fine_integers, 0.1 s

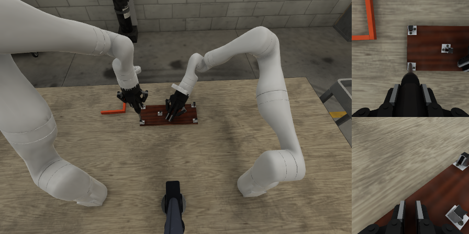R 421 -2 39, -61 51 -61, 64 77 0, 13. L 411 153 176, 5 0 -100, 0 -100 0, 28. Camera -90 -4 813, 55 -3 -84, -5 -100 0
42137,-210,3905,-7703,-21226,-3790,1300,41129,15305,17564,31389,-24,781,2809

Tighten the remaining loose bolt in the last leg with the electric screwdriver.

42129,-312,3614,-7753,-21253,-3764,1300,41121,15312,17565,31397,-21,758,44
